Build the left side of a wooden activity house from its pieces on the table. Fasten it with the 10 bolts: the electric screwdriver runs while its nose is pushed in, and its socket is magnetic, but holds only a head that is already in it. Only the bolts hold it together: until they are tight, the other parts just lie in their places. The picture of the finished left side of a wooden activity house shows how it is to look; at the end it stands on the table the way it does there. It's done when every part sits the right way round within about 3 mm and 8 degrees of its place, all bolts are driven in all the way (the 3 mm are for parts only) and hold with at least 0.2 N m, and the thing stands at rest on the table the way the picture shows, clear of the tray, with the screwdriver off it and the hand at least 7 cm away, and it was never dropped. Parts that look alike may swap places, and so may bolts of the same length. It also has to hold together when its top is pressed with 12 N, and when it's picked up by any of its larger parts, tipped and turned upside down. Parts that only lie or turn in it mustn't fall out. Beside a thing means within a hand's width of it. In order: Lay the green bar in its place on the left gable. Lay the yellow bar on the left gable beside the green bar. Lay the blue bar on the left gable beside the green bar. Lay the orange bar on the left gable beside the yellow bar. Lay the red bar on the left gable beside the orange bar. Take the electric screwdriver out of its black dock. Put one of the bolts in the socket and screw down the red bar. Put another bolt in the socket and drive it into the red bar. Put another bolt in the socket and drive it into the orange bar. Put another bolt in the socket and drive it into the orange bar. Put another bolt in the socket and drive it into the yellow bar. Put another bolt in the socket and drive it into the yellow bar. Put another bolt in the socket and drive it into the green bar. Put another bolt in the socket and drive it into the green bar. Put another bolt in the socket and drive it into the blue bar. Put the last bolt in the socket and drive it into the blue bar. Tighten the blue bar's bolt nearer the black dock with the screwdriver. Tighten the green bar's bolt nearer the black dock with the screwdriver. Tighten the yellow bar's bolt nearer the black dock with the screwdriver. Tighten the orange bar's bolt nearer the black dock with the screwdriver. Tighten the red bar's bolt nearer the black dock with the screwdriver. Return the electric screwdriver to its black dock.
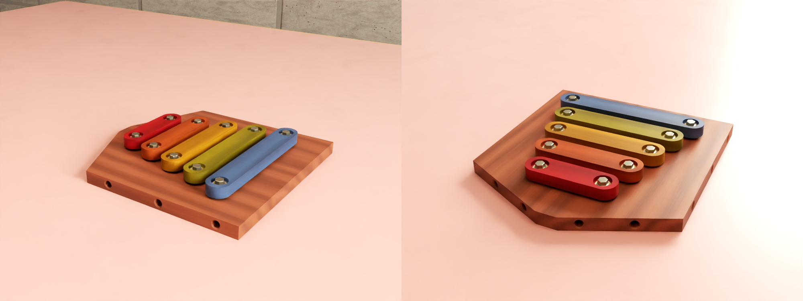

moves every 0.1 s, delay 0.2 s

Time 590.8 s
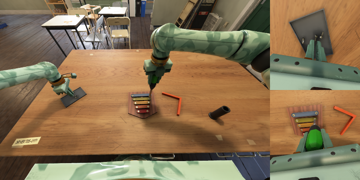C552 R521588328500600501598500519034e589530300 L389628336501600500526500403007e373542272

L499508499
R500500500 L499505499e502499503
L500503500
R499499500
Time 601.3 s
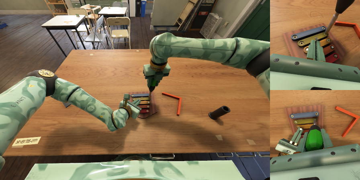C552 R521593328500600501598500519034e589534301 L504622321549550572582500443002e418557301

L500503500
L500503499
hold
hold
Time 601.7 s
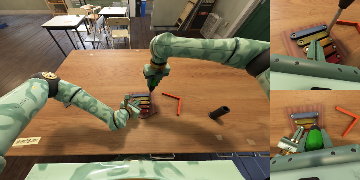C552 R521593329500600501598500519034e589534301 L504625322549550572583500444002e419558300

hold
hold
hold
hold
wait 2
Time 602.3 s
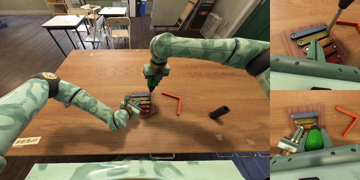C552 R521593329500600501598500519034e589534301 L504625322549549572583500444002e419559300

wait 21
R500501500
R500499500
R500496499
R500492499
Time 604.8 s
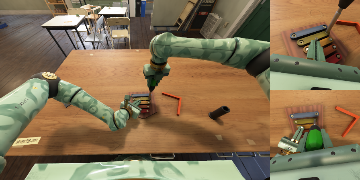C552 R521593329500600501598500519034e588534301 L504625322549549572583500444002e419559300

R500484500
R497478501 L499502499
R491477502498500502500 L499500499
R482477504496500503500 L498497497
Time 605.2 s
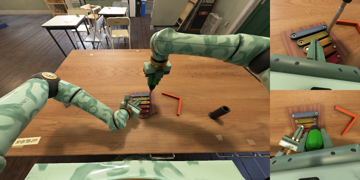C552 R521589329500600501598500519034e589532301 L504625322549549572583500444002e419559300

R471478507493500504500 L495491494
R461480509491500506500 L490485493
R456482511490500507500 L481483493
R455484511490500507500 L473485495e466495490
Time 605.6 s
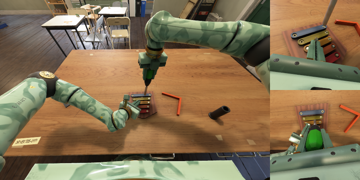C552 R512580331495600493598506518034e582527303 L503623320549550571583500444002e417558300

R454483511490500507500 L465489499e454499481
R456484509491500507500 L459493504e450497476
R463488507492500506500 L458495506e452495473
R473494504494500505500 L462497506
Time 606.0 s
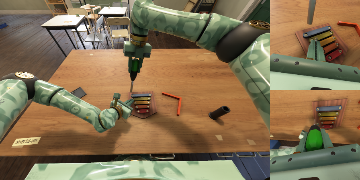C552 R494574336485596478597519517034e564526306 L490617319549550571583500444002e404555296

R484499502 L471498505e469496478
R493503500499501501500 L482498503e479501482
R498504499 L492499501
R499502498
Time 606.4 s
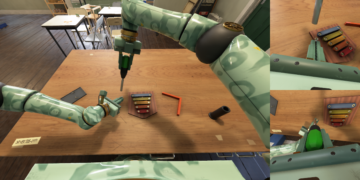C552 R484572337480594471596525515034e550526306 L477616322549550571583500444002e388552286

L500500500
hold
hold
hold
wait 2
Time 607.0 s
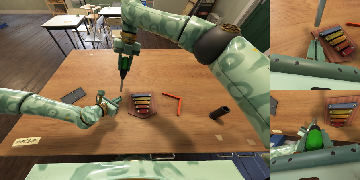C552 R483573337480593471596525514034e549527306 L475616322549550571583500444002e385553284

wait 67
R500500499
R500502497
R500504495
R500507493
R500509492
R500509493
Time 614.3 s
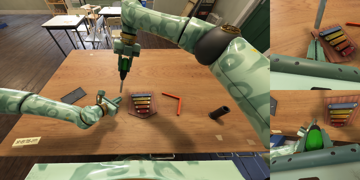C552 R483574336480593471596525514034e550528306 L475616322549550571583500444002e385553284

R500507494
R499506495 L500498499
R499505497
R499505497
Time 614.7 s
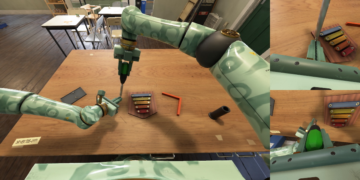C552 R483579334480593471596525514034e552530307 L475616322549550571583500444002e385553284

R498507497
R498507496
R498507496
R498507497
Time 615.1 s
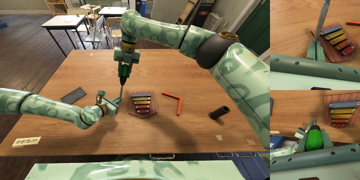C552 R482581333480593471596525514034e553532307 L475617322549551571583500444002e385553284

R499505498
R499504498
R499503498
R500501498
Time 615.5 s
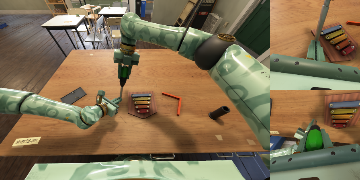C552 R482582332480593470596525514034e552533307 L475617321548551571583499444002e385553284

R500499499
R500497499
R500497499
R500497499
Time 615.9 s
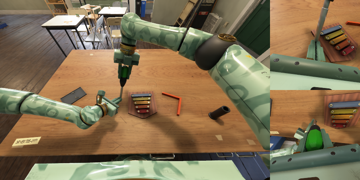C552 R482582332480593471596525514034e553533307 L475616322549551571583500444003e385553284

hold
R500498499
R500499499
L500499500
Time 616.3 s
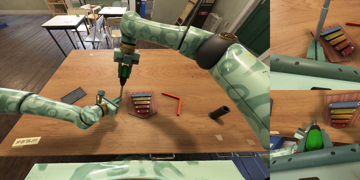C552 R482581332480594471596525514034e553532307 L475616322549550571583500444002e385553284

hold
R500499499
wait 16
L501500500500500500515
L500500500500500500510
L500500499
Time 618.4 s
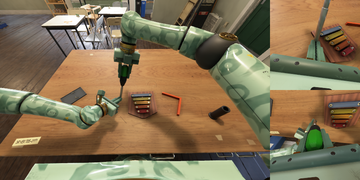C552 R482581333480594471596525514034e553532307 L475616322549550571583500444005e385553284

hold
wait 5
R501495501
R502490502 L500499499
R504484503 L498497496
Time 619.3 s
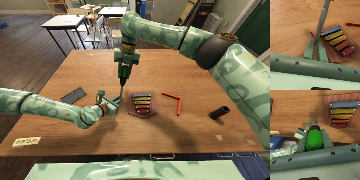C552 R482582332480593471596525514034e553532307 L475616322549550571583500444012e385553284

R507482503502500499500 L494495491
R513487498507500495500 L489493485499499499500
R520495492513500492500 L483492483497498498495
R525504486517500489500 L475494487490493495500
